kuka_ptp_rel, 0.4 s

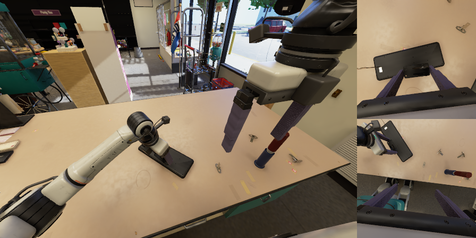R joints -6 132 38 127 -40 84 -129, 287 -237 358, 0 0 -100, 0 -100 0, 128. L joints 53 10 -59 91 -132 96 11, 482 -27 80, 16 -20 -97, -79 -61 0, 88. Torso joints 352. Base. Head -14 40. Camera 153 -21 572, 75 -19 -64, -25 -97 0

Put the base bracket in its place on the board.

R: PTP_REL {A1 -0.11, A2 0.06, A3 -0.01, A4 0.15, A5 -0.08, A6 -0.21, A7 0.10}
L: PTP_REL {A1 -0.21, A2 -8.58, A3 -2.24, A4 -10.17, A5 -5.17, A6 -3.49, A7 3.94}
L: GRIP(77.6)
SET_torso({t1 1.2})
